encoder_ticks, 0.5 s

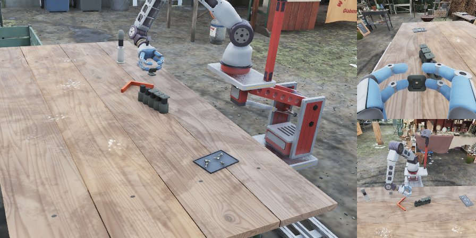R joints 28 45 108 54 78 -66, 762 -22 902, -1 90 -44, 100 1 -1, 25, tips 18 -23 130, 18 17 129, -18 25 130, -18 -24 130. Torso joints 380. Base. Camera 1541 1689 1544, -43 -79 -44, -89 45 7
2364,2561,3281,2661,2940,1297,25,18,-23,130,18,17,129,-18,25,130,-18,-24,130,380,0,0,2048

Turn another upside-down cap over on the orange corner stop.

2472,2587,3309,2794,2927,1264,25,18,-23,130,18,18,129,-18,20,129,-18,-20,129,380,0,0,2048
